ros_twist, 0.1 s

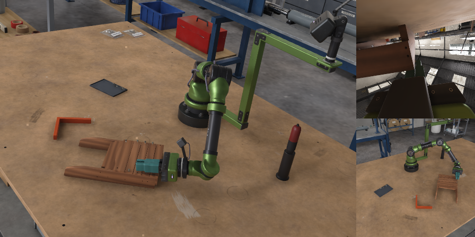R 472 241 846, 72 -68 -10, 69 73 0, 6. Camera 1159 1131 1696, -59 -63 -51, -77 62 11

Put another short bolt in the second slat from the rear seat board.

twist: {linear: {x: -0.001, y: 0.004, z: -0.021}, angular: {x: 0.00, y: 0.00, z: 0.00}}
gripper: {position: 0.000}
